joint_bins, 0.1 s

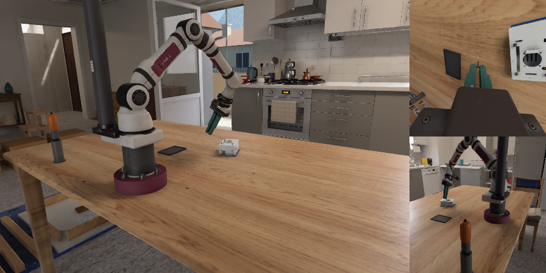R joints 11 42 94 11 70 -54, 404 28 97, -10 46 -88, 4 -88 -47, 6. Camera -507 -701 372, 74 62 -25, 63 -77 -3

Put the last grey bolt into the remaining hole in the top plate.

132 131 124 130 133 140 0
